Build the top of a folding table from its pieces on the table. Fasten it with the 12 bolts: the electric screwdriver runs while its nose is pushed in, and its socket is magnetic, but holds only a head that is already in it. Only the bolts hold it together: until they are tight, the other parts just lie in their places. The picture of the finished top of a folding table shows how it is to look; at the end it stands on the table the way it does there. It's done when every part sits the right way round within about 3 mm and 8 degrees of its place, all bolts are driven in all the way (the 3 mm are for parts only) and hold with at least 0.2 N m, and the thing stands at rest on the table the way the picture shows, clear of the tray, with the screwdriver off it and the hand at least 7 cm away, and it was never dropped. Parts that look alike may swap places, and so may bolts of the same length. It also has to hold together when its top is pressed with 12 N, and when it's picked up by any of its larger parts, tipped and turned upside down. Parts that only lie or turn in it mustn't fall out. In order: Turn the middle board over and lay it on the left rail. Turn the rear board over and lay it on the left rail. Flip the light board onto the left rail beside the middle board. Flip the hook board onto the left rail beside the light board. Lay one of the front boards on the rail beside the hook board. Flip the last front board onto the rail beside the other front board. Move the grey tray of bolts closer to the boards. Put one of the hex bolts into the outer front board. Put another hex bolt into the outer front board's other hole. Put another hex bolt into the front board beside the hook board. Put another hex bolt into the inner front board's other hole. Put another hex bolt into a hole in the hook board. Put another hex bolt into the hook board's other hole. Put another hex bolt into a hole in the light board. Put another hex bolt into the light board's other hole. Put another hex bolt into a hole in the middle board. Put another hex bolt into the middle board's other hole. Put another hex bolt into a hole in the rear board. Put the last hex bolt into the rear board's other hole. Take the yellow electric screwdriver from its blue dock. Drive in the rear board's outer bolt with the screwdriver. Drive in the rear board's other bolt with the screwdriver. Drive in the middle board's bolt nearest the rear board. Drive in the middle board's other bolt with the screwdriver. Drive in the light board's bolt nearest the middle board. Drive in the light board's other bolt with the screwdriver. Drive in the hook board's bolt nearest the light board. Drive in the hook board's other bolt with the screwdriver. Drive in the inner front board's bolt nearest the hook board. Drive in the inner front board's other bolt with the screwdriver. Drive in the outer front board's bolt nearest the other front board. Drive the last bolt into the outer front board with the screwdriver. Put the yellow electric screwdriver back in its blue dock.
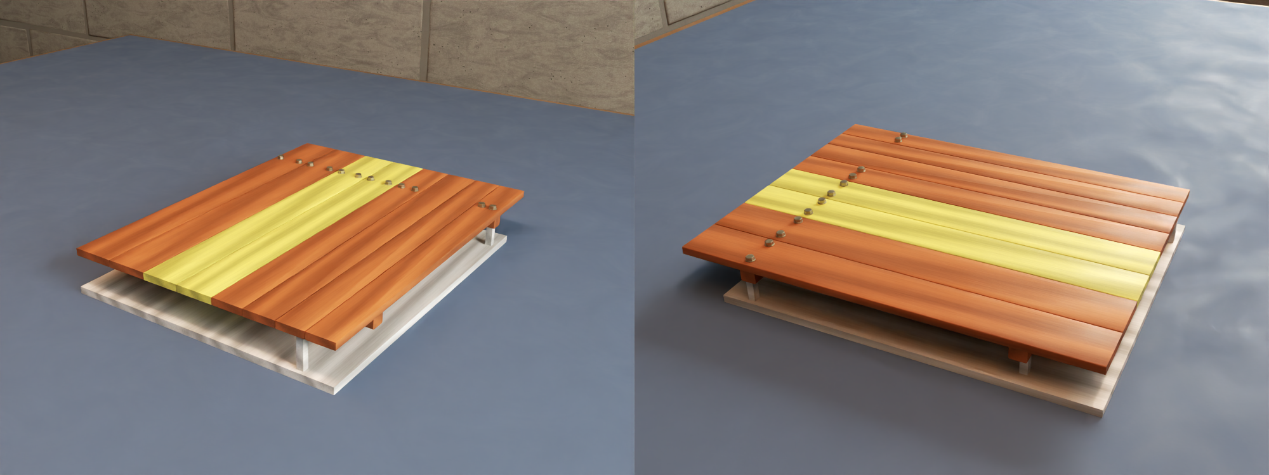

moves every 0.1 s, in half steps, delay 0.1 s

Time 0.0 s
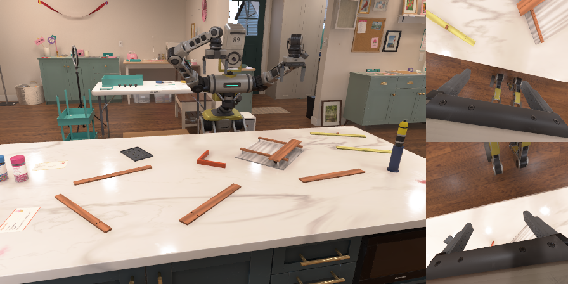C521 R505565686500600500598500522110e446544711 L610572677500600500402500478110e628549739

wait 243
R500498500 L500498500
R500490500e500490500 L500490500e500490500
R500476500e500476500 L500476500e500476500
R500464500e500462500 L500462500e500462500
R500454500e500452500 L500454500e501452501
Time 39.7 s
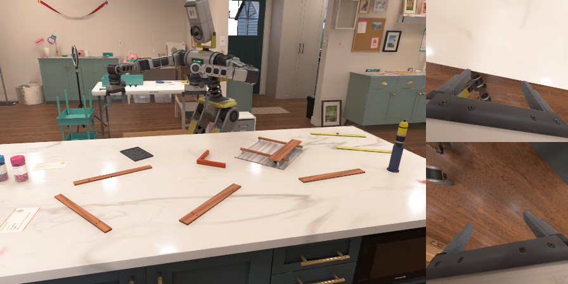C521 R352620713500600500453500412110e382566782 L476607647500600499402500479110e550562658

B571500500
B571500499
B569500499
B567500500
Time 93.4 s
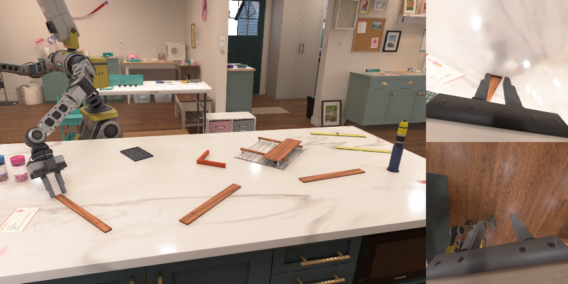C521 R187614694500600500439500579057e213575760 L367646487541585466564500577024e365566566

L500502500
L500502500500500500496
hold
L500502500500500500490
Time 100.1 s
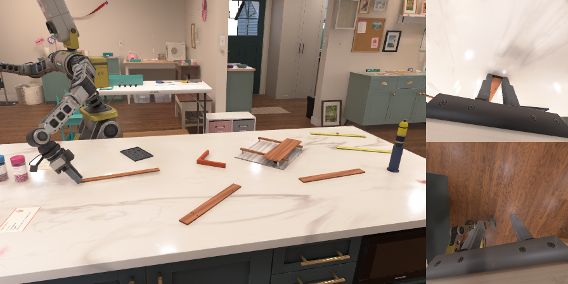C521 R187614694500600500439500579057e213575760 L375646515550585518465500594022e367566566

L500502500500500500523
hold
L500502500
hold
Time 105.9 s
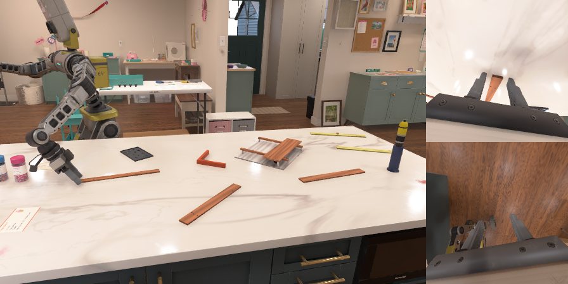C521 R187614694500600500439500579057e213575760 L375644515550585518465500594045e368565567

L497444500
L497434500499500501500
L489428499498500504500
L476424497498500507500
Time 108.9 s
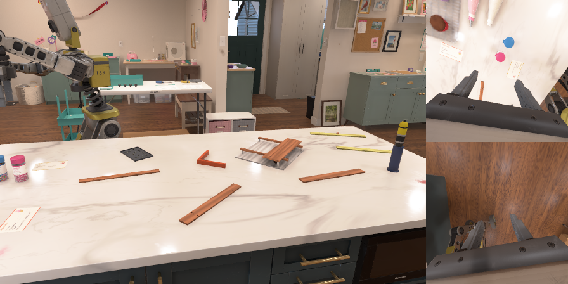C521 R193614711500600500448500585057e229570779 L313571515500600500476500597080e355545564

R509500549500510500500 L434500508500510500500 B465502435
R512500543499508501500 L446498511500510500500 B462503429
R512498532499506501500 L460500512500508500500 B461503426
R507500520500506500500 L473502508 B461502426
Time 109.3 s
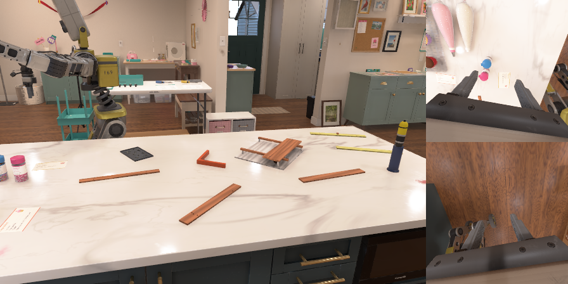C521 R213614748500600500469500595057e259564803 L283571529500600500499500600080e338544567

R504500510 L486500505499502501500 B463502428
R500500500501500499500 L503500497 B465502433
R494500487500496500500 L518500490500498500500 B469502442
R486500475500494500500 L529502479500494500500 B475502453
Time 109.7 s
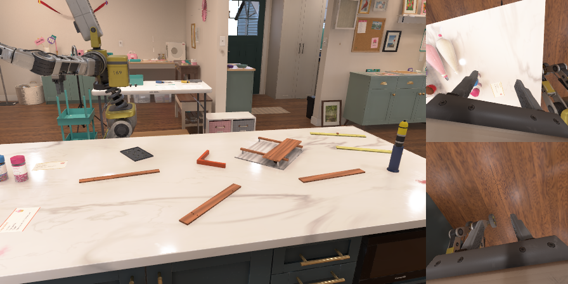C521 R244614780500600500493500600057e302561824 L261571551500600500523500597080e323543575

R478500466501492499500 L541500471500492500500 B482501464
R471500462501490499500 L549502464500490500500 B489500478
R467502460500488500500 L556500463500488500500 B494500491
R468502459500490500500 L557500462500488500500 B491500499
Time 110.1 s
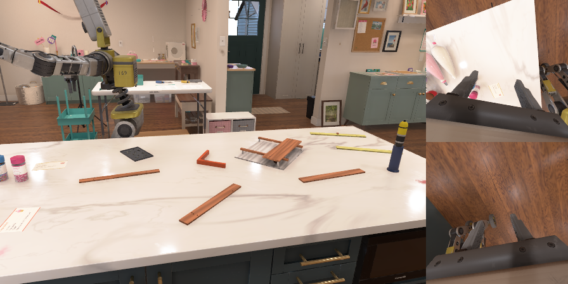C521 R257614787500600500498500600057e317568826 L261571557500600499529501596080e324545577

R475500466500492500500 L547502469500492500500 B479500501
R487498479500494500500 L532500485501496501500 B463500500
L517496495501498501500 B450500499
R501498499 L507498499500498500500 B443500500
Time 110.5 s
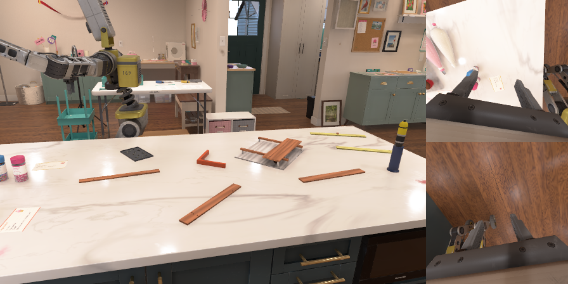C521 R260615780501600500492500600057e318574822 L279571552500600500523500597080e341546575

L504500499 B440500500
R499500499 B441500500
R500500500 L500500500 B447500499
R500500500 B456500499
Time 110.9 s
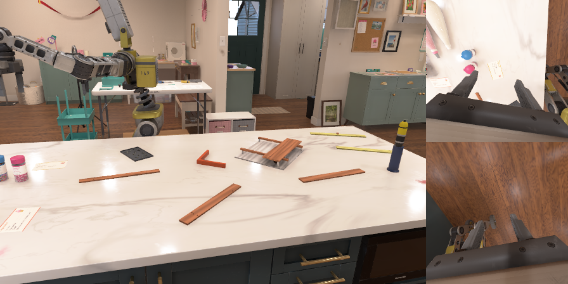C521 R285614782500600500492500600057e343574823 L305571553500600500522500598080e366546577

B468500500
B483500500
R496502498 L499502499 B496500503
R490502492500498500500 L507502493501498499500 B502500512
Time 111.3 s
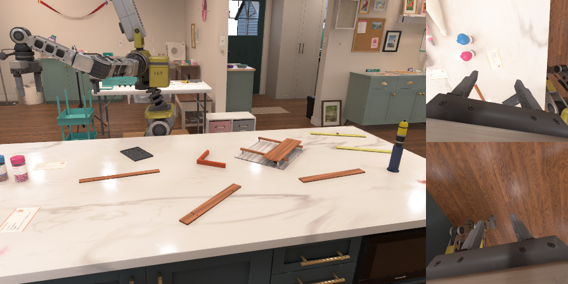C521 R301614784500600499492500600057e358574825 L320571555499600500522500598080e381546578

R484502479500494500500 L528502483500494500500 B502500526
R479498465500490500500 L551500473500490500500e543498494 B500500540
R476498455501488499500 L564500469500490500500 B499500552
R477500453501490499500 L562500474500490500500e551498497 B499500561
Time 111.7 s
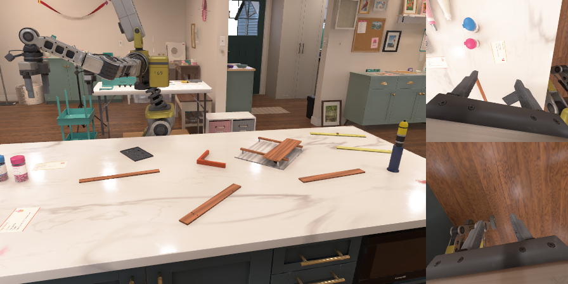C521 R292614772500600499481501598057e345576818 L336571546500600500511500599080e394546576

R481500458501490501500 L556500482500490500500 B499500568
R488500465500492503500 L542492490501492504500 B500500573
R494502476500494500500 L524498497 B500500575
R495500486 L508504500501500501500 B500500574
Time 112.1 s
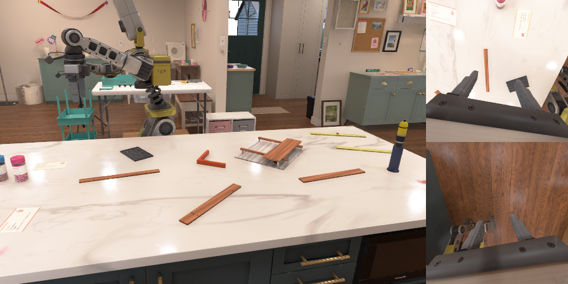C521 R278614734500600500452500588057e314578789 L387570532498600500481500598080e438547579

R499500496 B500500570
R501498507499502501500 L497496500 B500500563
R502500520499504501500 L490500498499500496500 B500500554
R500500530500506500500 L470502497499504496500 B500500544
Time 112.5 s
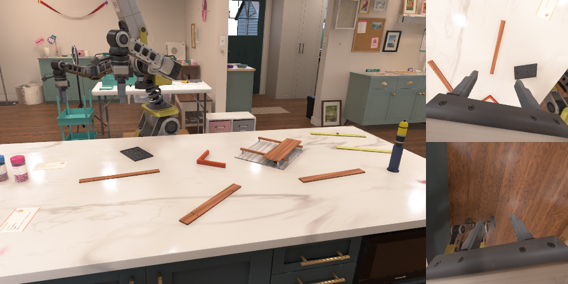C521 R275614707500600500435500576057e300578771 L423571532498600500462499592080e461547588

R499500538500508500500 L451502496500508497500 B500500531
R499500547500510500500 L437498492501510499500 B500500517
R499502552500512500500 L430498493500512500500
R500500548499512499500 L435500494500510500500
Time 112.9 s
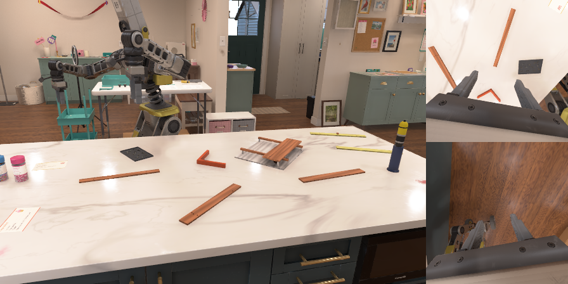C521 R275614704500600500433500575057e298576770 L428571533500600500459500591080e463545588

R501500537500508500500 L453500496500508500500
R500500518e503498519 L476500497e479506492
R501500507 L490500498
hold
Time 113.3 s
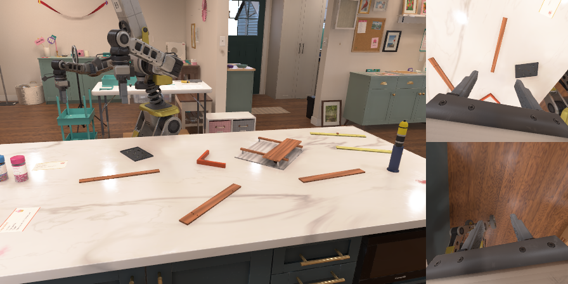C521 R275614712500600500438500579057e300574778 L417571532500600500465500594080e456545585

hold
R499500501 L500500500
hold
R500502500500502500500
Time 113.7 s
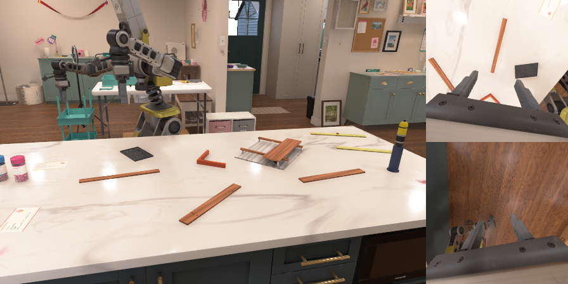C521 R275614712500600500438500578057e300574778 L417571532500600500465500593080e455545585

R500500500500500500500
hold
L500508500
L501520499
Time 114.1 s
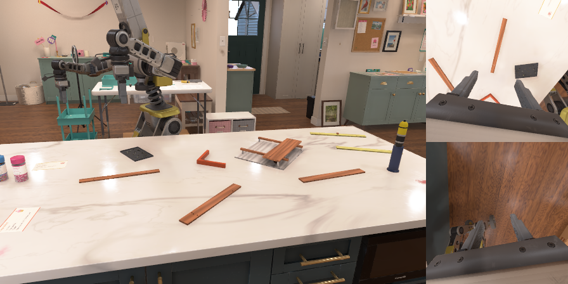C521 R275614712500600500438500578057e300574778 L417571532500600500464500593080e455545585

L500538497
L499556499
L497574500
L497586500
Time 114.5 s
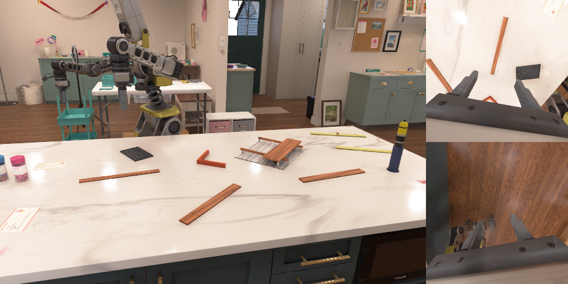C521 R275614712500600500438500578057e300574778 L417579531500600500464500593080e457547586

L496592501
L499596501500502500500
L500594503
L500590503
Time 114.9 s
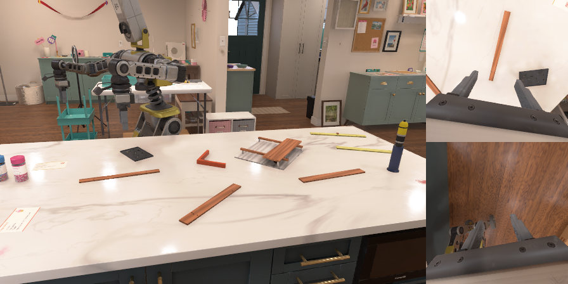C521 R275614712500600500438500578057e300574778 L416601532500600500465500594080e462553587

L499580501
L499566499
L499546499
L500530500
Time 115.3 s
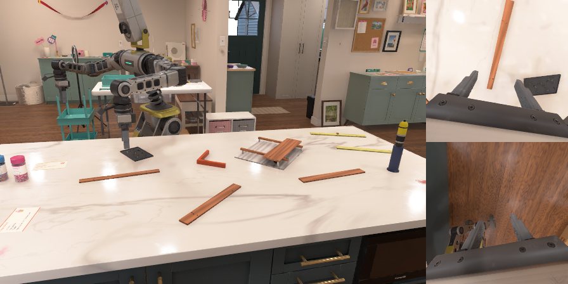C521 R275614712500600500438500578057e300574778 L416617532500600500465500594080e461555587

L500516500
hold
hold
hold
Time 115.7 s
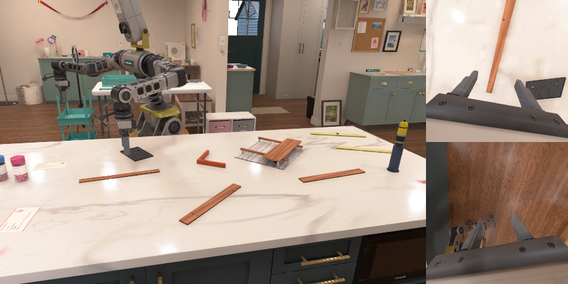C521 R275614712500600500438500578057e300574778 L416620532500600500465500594080e461555587

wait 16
L500504500500500500461
L500516500
L500532497
L497552497
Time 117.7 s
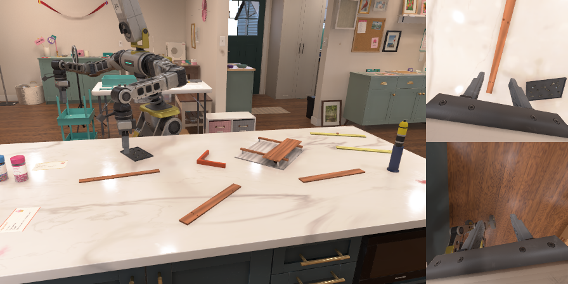C521 R275614712500600500438500578057e300574778 L416622532500600500465500594041e460556587

L499566499
L500574500499502501500
L501570499
L500560497e478512493
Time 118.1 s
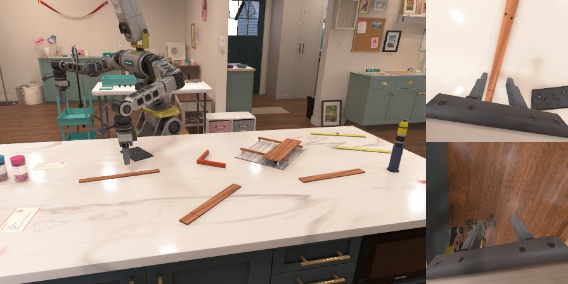C521 R275614712500600500438500578057e300574778 L416635531500600500466500594041e458559586

Re500500500 L499546496
L499534499
L500524500
L500512500e492498497
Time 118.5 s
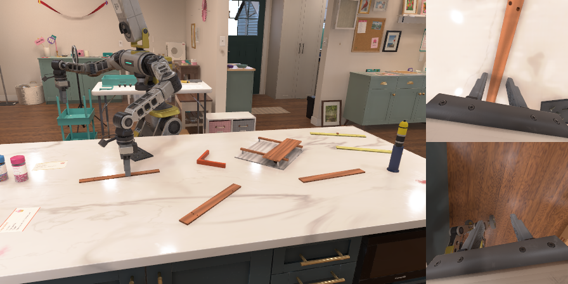C521 R275615712500600500438500578057e300574778 L416646531500600500466500594041e454563585

L500508500
hold
hold
hold
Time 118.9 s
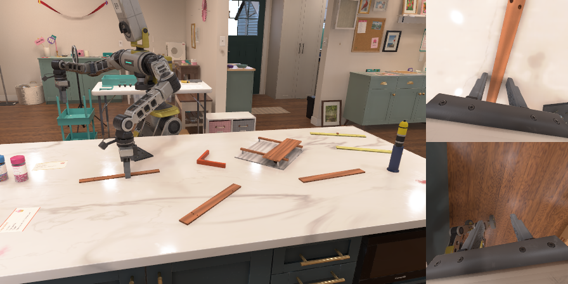C521 R275614712500600500438500578057e300573778 L416647531499600500466500594041e453562585

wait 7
L501500501500500500488
L503496500
L501494499
L500494497
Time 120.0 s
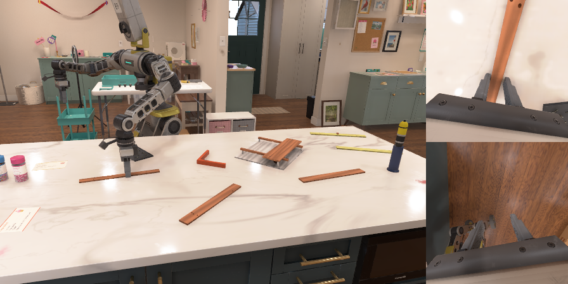C521 R275614712500600500438500578057e300573778 L416647531499600500466500594029e454562585

hold
hold
L500500500500500500495
hold
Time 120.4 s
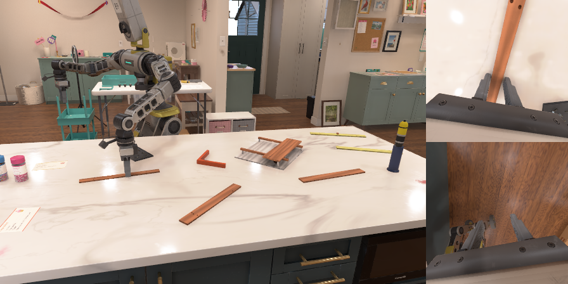C521 R275614712500600500438500578057e300573778 L416646531499600500466500594024e454562585

L500500500500500500496
hold
L500500500500500500490
L500500500500500500490
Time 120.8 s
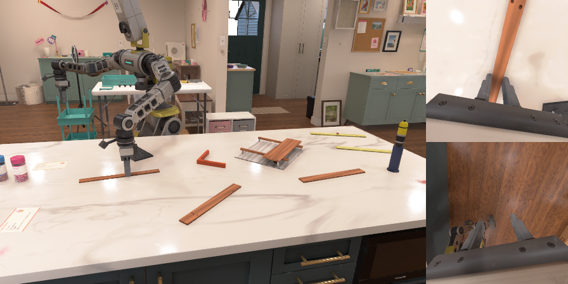C521 R275614712500600500438500578057e300573778 L416646531499600500466500594023e454562585

L500500500500500500490
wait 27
L500496500
L500488500
L500476500
L501460501
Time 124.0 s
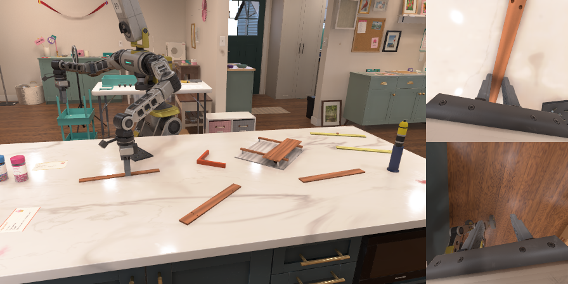C521 R275614712500600500438500578057e300573778 L416645531499600500466500594023e454562585

L501446501
L497434503501502501500
L489434512504508502500
L479438524508516506500
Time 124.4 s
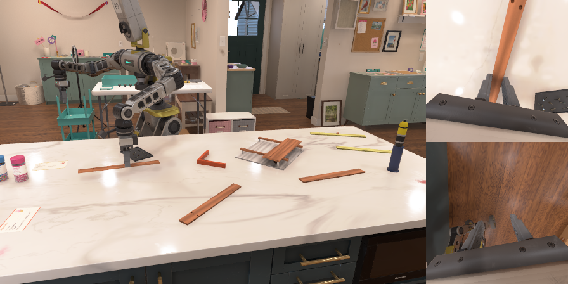C521 R275614712500600500438500578057e300573778 L416634531499600500467500594023e458558586

L465446539512528511500
L453456556515540516500
L444464569517548522500
L438466577518552526500
